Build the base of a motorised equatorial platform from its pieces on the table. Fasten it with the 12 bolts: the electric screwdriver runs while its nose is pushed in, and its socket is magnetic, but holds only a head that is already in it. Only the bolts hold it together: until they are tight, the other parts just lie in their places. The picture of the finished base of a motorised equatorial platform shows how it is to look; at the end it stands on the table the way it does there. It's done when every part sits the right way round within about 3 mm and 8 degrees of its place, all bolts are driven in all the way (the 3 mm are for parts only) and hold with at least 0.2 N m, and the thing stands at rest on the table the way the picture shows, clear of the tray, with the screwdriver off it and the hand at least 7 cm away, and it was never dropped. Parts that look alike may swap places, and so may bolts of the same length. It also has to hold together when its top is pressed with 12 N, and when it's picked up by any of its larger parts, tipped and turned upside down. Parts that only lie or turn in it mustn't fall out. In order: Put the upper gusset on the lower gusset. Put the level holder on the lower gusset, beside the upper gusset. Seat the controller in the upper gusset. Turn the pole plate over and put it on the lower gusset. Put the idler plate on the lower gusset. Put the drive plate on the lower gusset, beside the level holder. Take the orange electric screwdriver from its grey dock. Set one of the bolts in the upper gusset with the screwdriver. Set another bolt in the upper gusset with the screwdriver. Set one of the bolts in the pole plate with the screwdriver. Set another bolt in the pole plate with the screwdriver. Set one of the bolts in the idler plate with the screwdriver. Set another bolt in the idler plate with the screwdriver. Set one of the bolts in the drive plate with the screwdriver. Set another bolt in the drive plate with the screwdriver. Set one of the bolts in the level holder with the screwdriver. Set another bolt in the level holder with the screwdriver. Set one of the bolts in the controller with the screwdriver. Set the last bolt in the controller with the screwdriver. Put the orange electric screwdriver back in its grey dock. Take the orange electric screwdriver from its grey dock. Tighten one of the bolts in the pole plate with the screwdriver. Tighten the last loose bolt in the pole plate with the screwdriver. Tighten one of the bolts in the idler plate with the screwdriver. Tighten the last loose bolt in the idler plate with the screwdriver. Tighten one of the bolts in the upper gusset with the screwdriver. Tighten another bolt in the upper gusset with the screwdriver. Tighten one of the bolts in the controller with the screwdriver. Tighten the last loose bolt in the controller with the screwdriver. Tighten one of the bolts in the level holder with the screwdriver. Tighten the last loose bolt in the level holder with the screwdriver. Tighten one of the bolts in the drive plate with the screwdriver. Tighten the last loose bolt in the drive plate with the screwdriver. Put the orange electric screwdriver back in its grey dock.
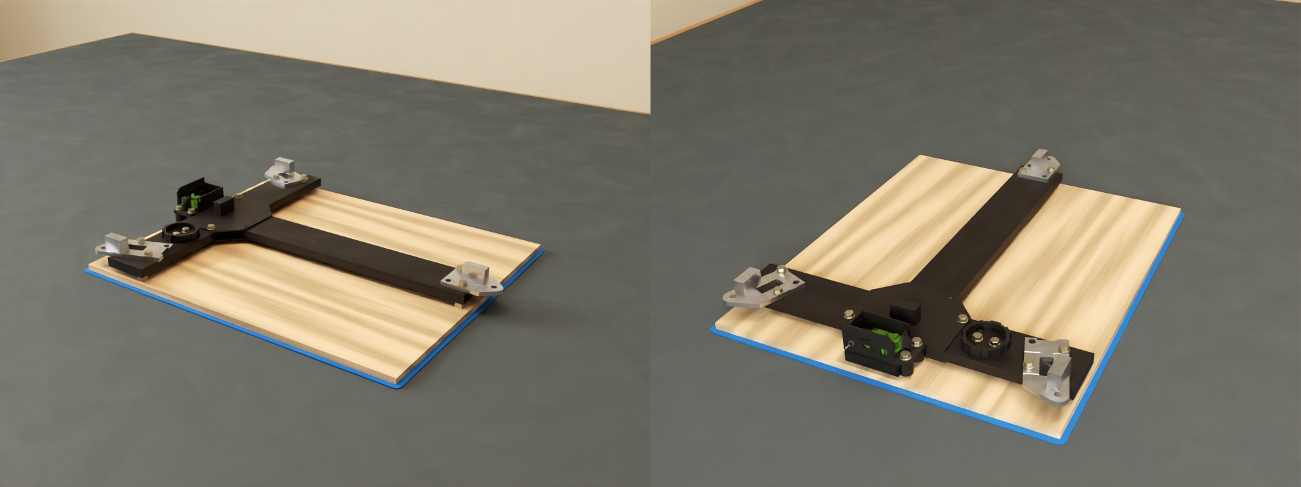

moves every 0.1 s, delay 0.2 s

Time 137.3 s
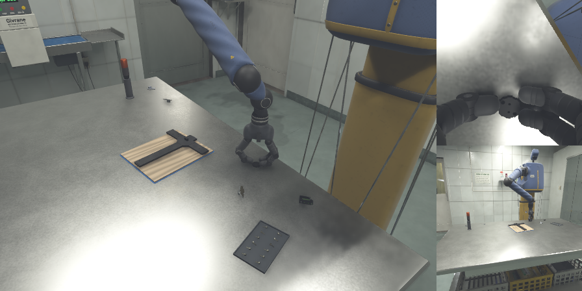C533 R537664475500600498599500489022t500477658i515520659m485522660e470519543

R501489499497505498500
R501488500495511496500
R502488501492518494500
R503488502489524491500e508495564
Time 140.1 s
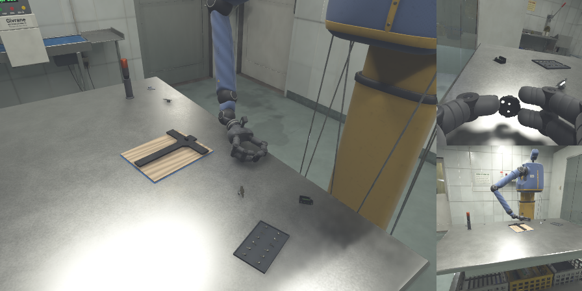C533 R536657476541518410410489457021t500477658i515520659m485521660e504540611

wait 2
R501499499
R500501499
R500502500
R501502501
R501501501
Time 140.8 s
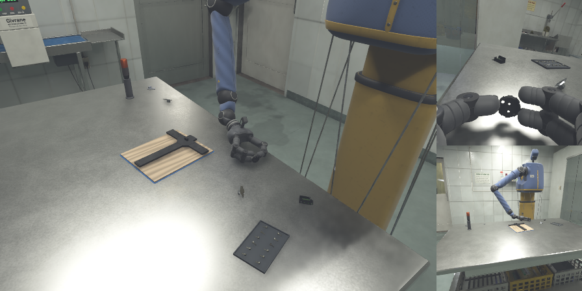C533 R536658476540518410410488457021t500477658i515520659m485521660e504540611

R500500501
R500500501
R500501501
hold
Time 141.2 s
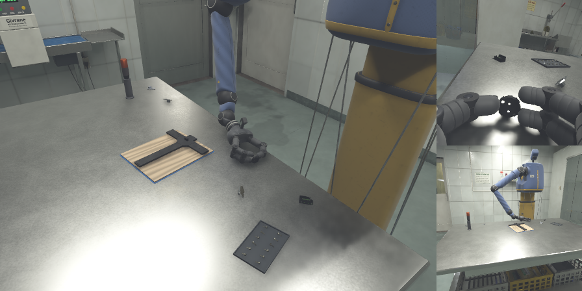C533 R536658476540518410410488457021t500477658i515520659m485521660e505540611

R501501500
R501501501t500502499
R501498500
hold
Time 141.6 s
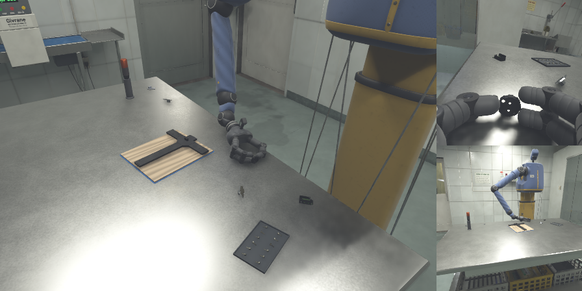C533 R536659477540518410410488457021t500477658i515520659m485522660e505541611

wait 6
R501499501
R500499502
R500499503
R500499503
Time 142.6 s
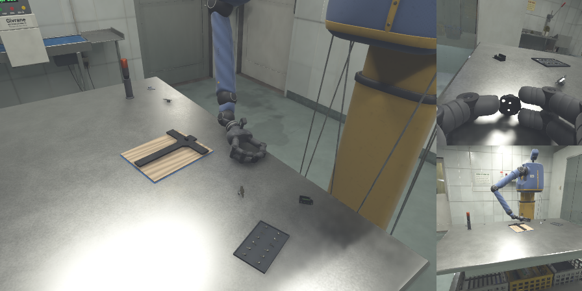C533 R536659477540518410410488457021t500477658i515520659m485522660e505541611

hold
R501499501
hold
hold
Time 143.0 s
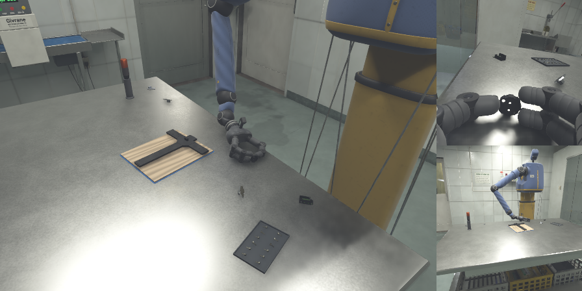C533 R535659478540518410410488457021t500477658i515520659m485522660e505540611

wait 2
Rt500501500m500499500
Rt500499500m500501500
Rt500498500i500502500m500502500
Rt500496500i500504500m500504500
Rt500490500i500511500m500510500
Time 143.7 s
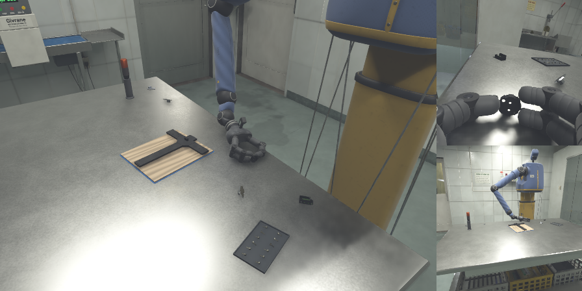C533 R535659478540518410410488457021t500477658i515520659m485522660e505540612

Rt500490500i500511501
Rm500507500
hold
hold
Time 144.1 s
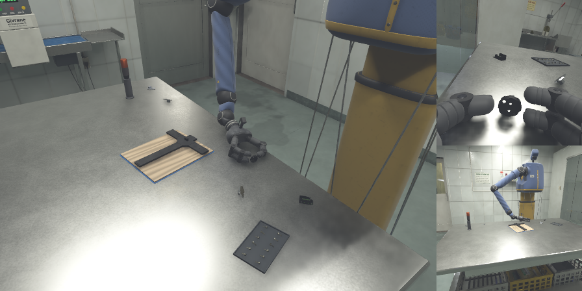C533 R535659478540518410410488457038t500469658i515529660m485530660e505540612

Ri500501500
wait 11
R502498496
R504497492
R505496487
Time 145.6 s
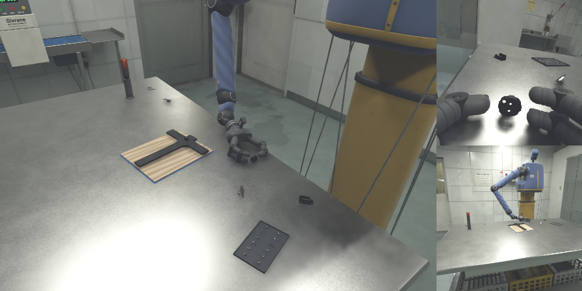C533 R535659478540518410410488457045t500465658i515533660m485533660e505540612

R505495483
R498495483
R489497486
R485498491
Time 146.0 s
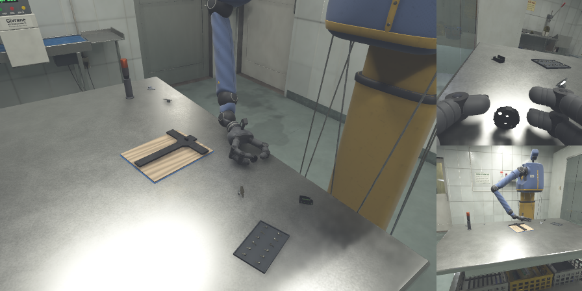C533 R537657472540518410410488457045t500465658i515533660m485533660e504542609

R485497496
R488497503
R493498510e499495503
R496498512
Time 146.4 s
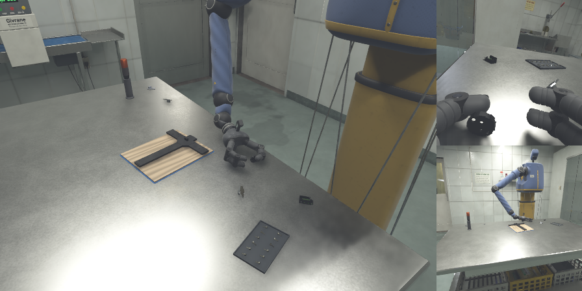C533 R530657469540518410410488457045t500465658i515533660m485533660e503541608

R497497510
R498498507
R499498504
R500498502
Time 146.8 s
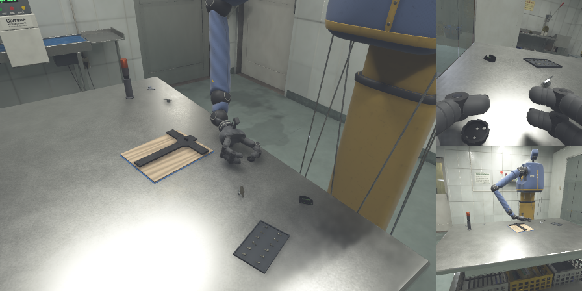C533 R528656473540519410410488457045t500465658i515533660m485533660e503539609

hold
hold
hold
hold
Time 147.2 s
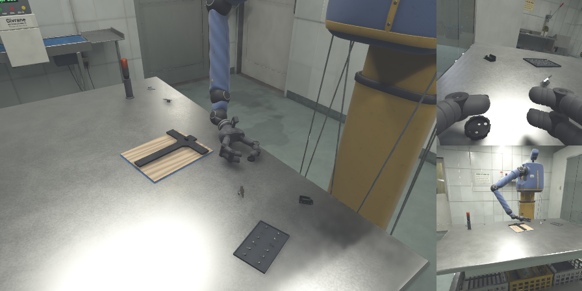C533 R527656475540518410410488457045t500465658i515533660m485533660e503539610

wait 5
R501497500
R501494500
R501489500500500502500
R501485500500499504500t500498501i500503501m500502501
R501484500501498509500t500495508i500511514m500511514
R502486502503496516500t500485518i500512516m500512516
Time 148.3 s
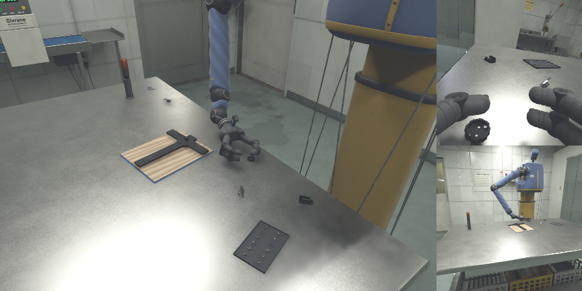C533 R527653475540519410411487457045t500465658i515533660m485533660e502536612

R504488502504493523500t500486516m500509512e485470504
R504492503505490528500i500506506m500506506
R504494502506488530500i500505503m500505503
R504495503507486531500t500498500
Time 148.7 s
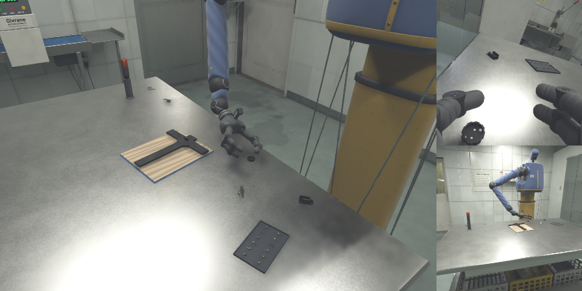C533 R528648475539534415421465450073t500451676i515546676m485546676e497524614

R505495503507485530500t500499499
R504495503507483529500
R504495502508481528500
R504495501509480527500e486485488
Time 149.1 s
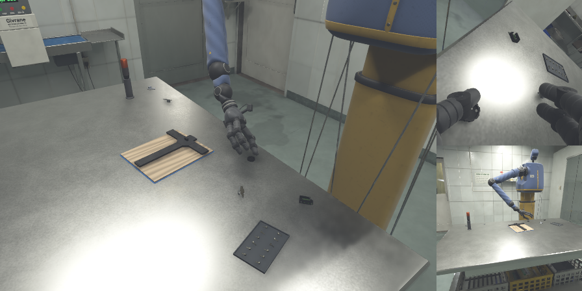C533 R529648477534559427456441432080t500448677i515550678m485550678e493515615

R505495501509479525500
R505495501510477524500
R505496502511476522500
R505496501511475520500e480495468
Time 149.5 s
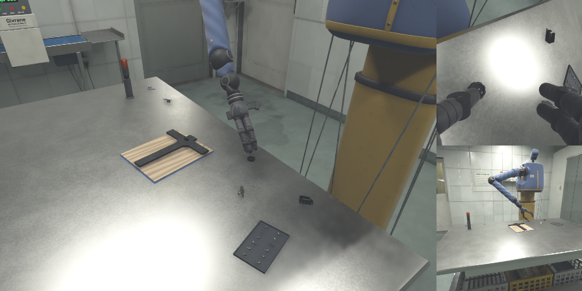C533 R530647478527577442497440420080t500448677i515550678m485550678e489511611

R505497501512474519500
R505497501513474518500
R506496501514473516500
R505496501515473514500e474498433
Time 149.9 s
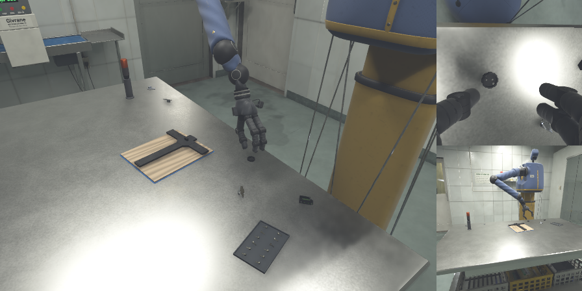C533 R531646480518591464545459420080t500448677i515550678m485550678e481509598

R504497500515474512500
R504498500514476510500
R504498501512482507500
R503498500509489505500
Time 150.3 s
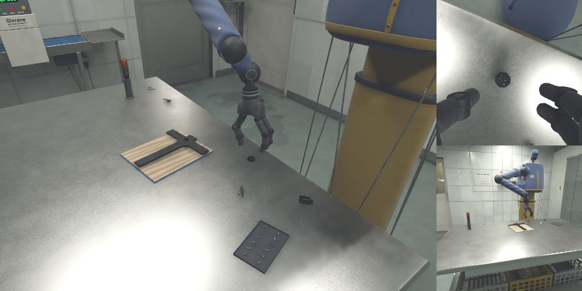C533 R533645482507599487580487441080t500448677i515550678m485550678e471509573

R502499500505494503500
hold
hold
hold
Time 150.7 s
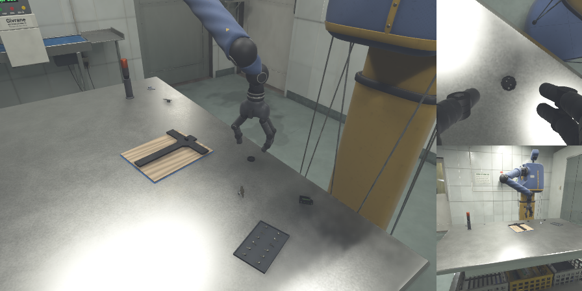C533 R533645483500600500591500458080t500448677i515550678m485550678e468509556

hold
hold
hold
hold
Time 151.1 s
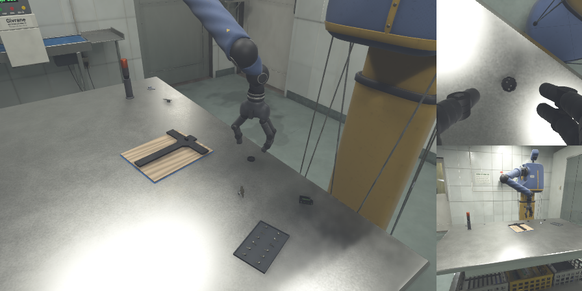C533 R533645483500600500591500458080t500448677i515550678m485550678e468509555

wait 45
Rt500503500i500497500m500497500
R502500500500496500500t500510491i500488488m500488488
R502502499500490500500t500512487i500488487m500488487
R501505499500481500500t500512485i500488484m500488484e500497497
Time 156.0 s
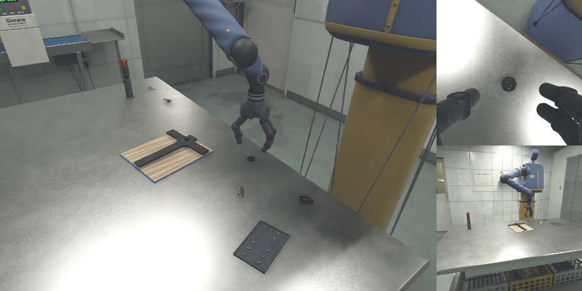C533 R533645483500600500591500459077t500449676i515549678m485549678e468509555

R501507500500471500500t500508494i500500501m500501501
R501509500500464500500t500505501i500498502m500498502
R501511500500459500500t500509500i500494501m500494501e499499494
R500512500500457500500t500512497i500488496m500487496
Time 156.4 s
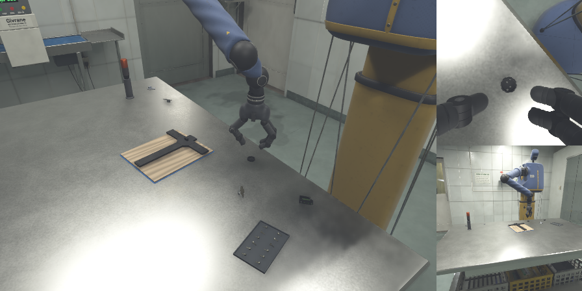C533 R533648483500600500600500492051t500464662i515537666m485538666e467509552

R501512500500456500500
R502512500500457500500i500494497m500494497e499498491
R502512500500457500500t500488502i500505496m500505496
R502511500500461500500t500488500i500508497m500508497e504510506
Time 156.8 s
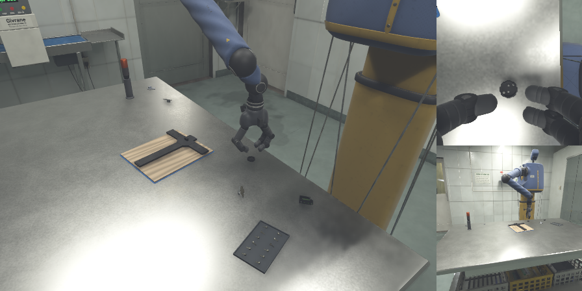C533 R533653483500600501588499548030t500475661i515528664m485527664e467509549

R502510500500466500500t500490499m500508498e509522524
R501507501499476500500i500504499
R501504501499485501500t500499498e502506509
R500501499500492501500
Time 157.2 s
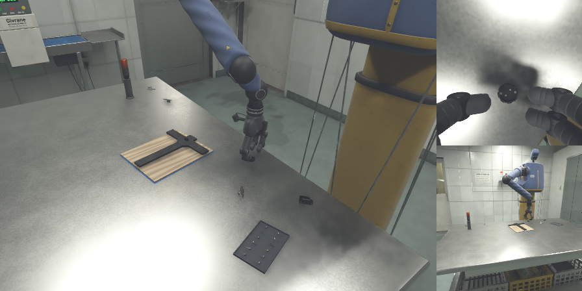C533 R533659483500600501546499589045t500465661i515533661m485532661e469513549

Rt500500499
hold
hold
hold
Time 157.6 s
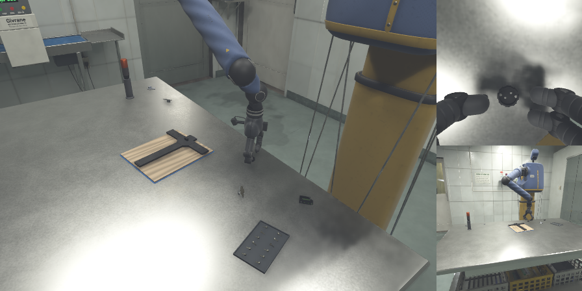C533 R533660483500600501532500595047t500464659i515534660m485534660e469515550

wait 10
Ri500499500
R501500499t500504500i500495500m500496500
R501502499499500500500
R501503499i500496500m500495500
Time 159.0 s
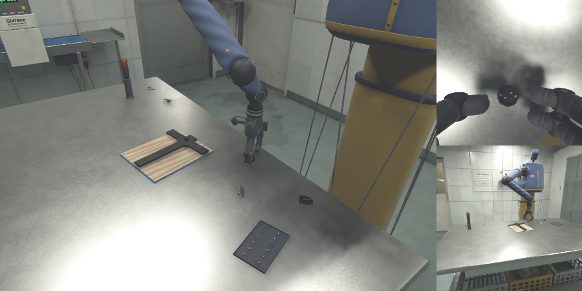C533 R533660483500600501533500595047t500464658i515534660m485534660e469515550

R500503500t500502500i500499500m500499500
R500503500t500504499i500499499m500498499
R501504500t500505499i500497499m500497499
R502504500t500505499
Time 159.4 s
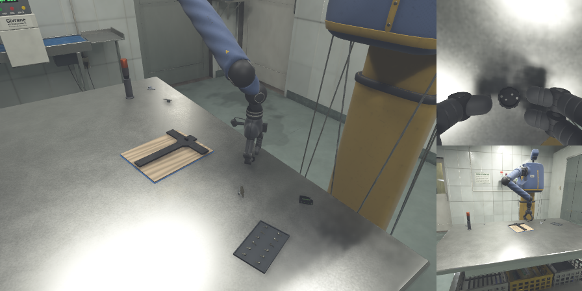C533 R532662482500600500532500595039t500468659i515529660m485530660e470516550

R502503500i500497499m500497499
R501503500t500497501i500501501m500501501
R500503500
R501502500t500497501m500502501
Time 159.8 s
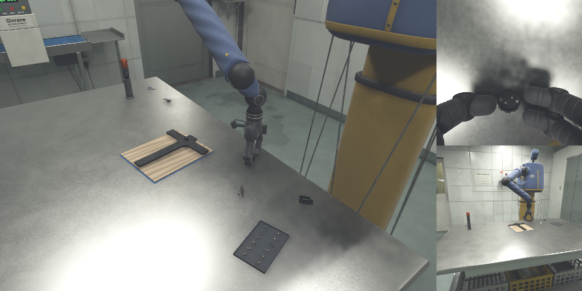C533 R532664483500600500533500595031t500473658i515527659m485527659e470517550

R501499500i500502501
hold
Ri500502501m500502501
Ri500502501
Rt500499500m500502501
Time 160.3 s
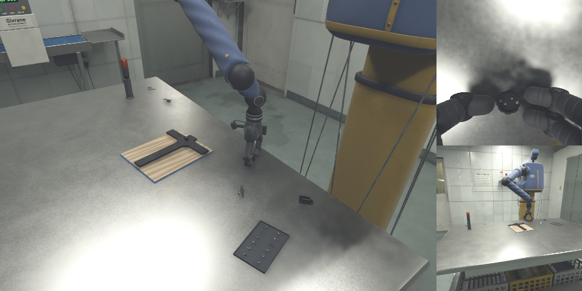C533 R532664483500600500533500595035t500470658i515528660m485528660e470517551

hold
Ri500503501
R501499500t500505501i500496501m500496501
R501498500t500505500
R501497500t500505500i500495500m500495500
R501498499t500503500i500495500m500495500
Ri500495500m500494500
Rt500502500i500495500m500495500
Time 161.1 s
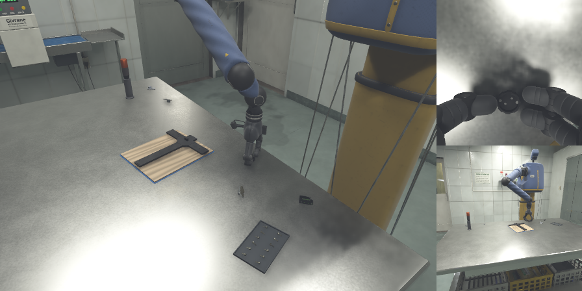C533 R532664483500600500533500595028t500474659i515524660m485524660e470517551

Rt500498500i500495500m500495500
Ri500495500m500499500
Rt500500499i500500499m500499499
Rt500504498i500500499m500498498
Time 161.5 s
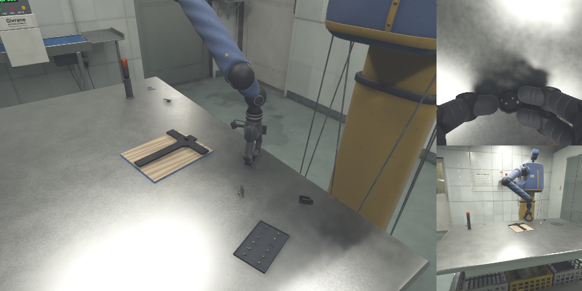C533 R532664483500600500533500595021t500475659i515518660m485519661e470517551

Rt500506498i500498498m500497498
Rt500503499i500499499
Rt500504499i500497499
Rm500496498
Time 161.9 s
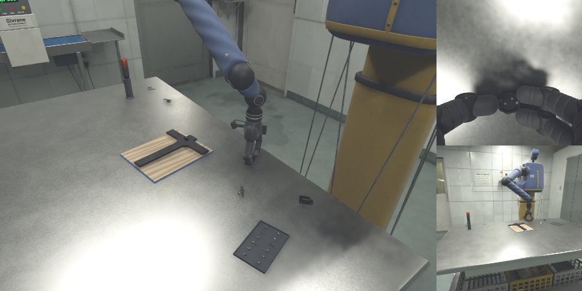C533 R532664483500600500533500595020t500476658i515518660m485519660e470517551

Rt500505499i500496499m500495498
Rt500505498
hold
R501498500i500496498
R501494500
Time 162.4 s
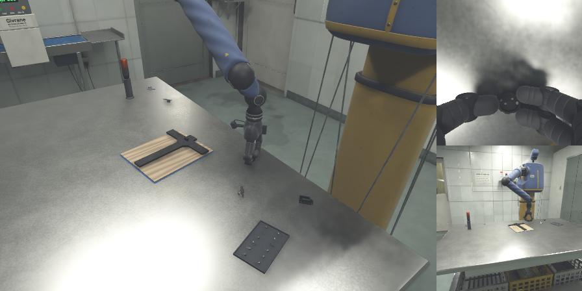C533 R532664483500600500533501595019t500476658i515518660m485519660e470517551

R502491499
R503490499
R502492500
R501495500
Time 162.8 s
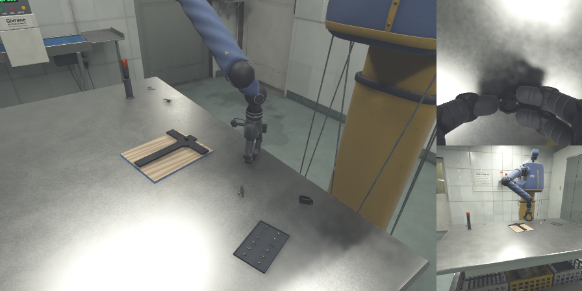C533 R532662482500600500533501595019t500476659i515518660m485519660e470516551

hold
hold
hold
hold
hold
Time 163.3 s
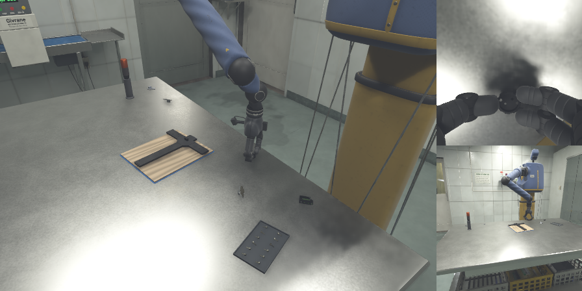C533 R533660482500600500533500595019t500476659i515518660m485519660e469515551

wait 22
R501497500
R501494500
R501490500500501500500
R500485501500502500500
R496482502500505500500
R490482504500511500500i500495497
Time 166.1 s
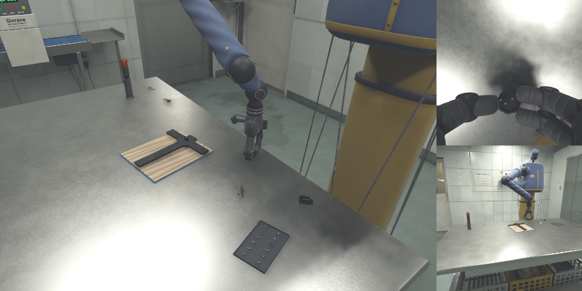C533 R533658483500600500533500594019t500476659i515518660m485519660e469514552

R484484508501518500500
R477489511500524500500e500486528
R473494513500528500500
R471497515500531500500i500496498
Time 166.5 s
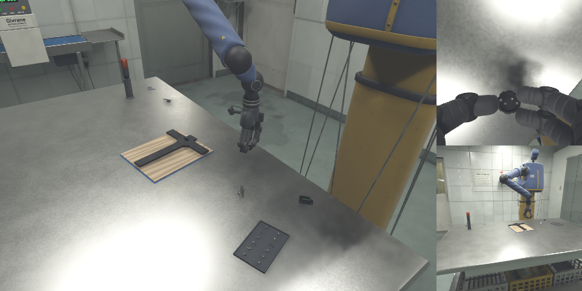C533 R527650485500600500553500585019t500476659i515517660m485519660e468507561

R470498516501533500500
R471498516501533501500e507492531
R471499515500532501500
R470499515500532501500
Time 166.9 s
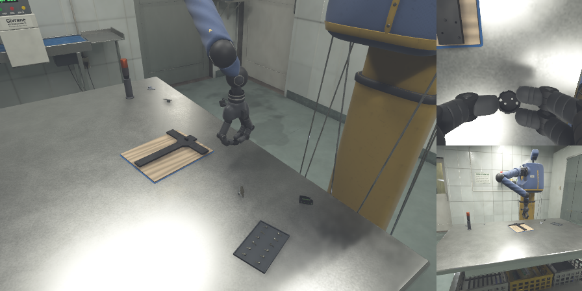C533 R513649492500600500586500551019t500476659i515517660m485519660e471504575

R470500516500533501500e506494527
R470498515500533500500
R469498515500533500500
R469499515500532501500
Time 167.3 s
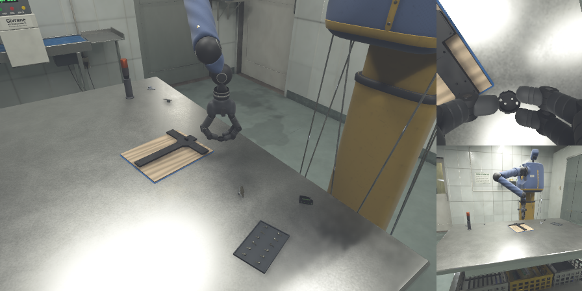C533 R501649499500600501600500510019t500476659i515517660m485519660e473502584

R469500516500532501500m500496499e507495518
R471499517500532500500
R470498516500533500500
R471498516501533500500
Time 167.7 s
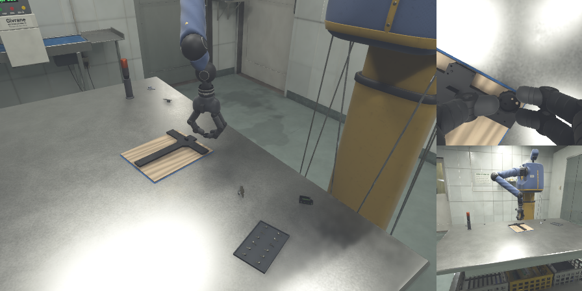C533 R487650506500600501592500460019t500476659i515517660m485519660e476500593

R471497515501533501500
R470498516500532501500e505497511
R471500516500531500500
R473501515500530500500
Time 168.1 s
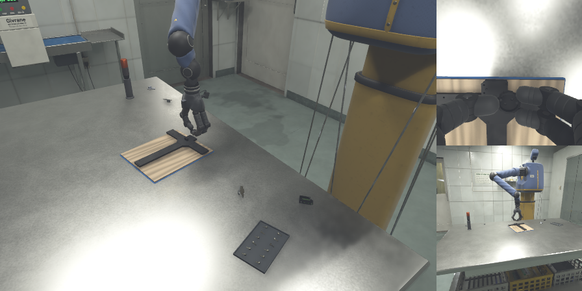C533 R472649514501600501556501417019t500476659i515517660m485519661e479498601

R478503512500526501500
R482507510500520501500m500495498
R487510506500513500500
R493511503500507500500
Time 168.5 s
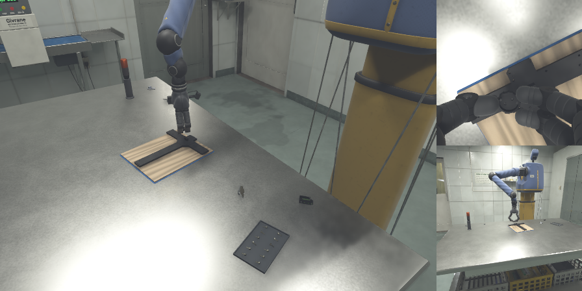C533 R462651519502600501520500402019t500476659i515517660m485519661e481498603

R498510501500503501500
R500506500
R502502500
R502500500
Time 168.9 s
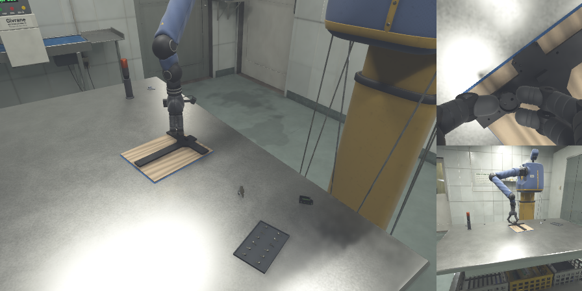C533 R457656521502600500506500400019t500476659i515517660m485518661e481501602

hold
hold
hold
hold
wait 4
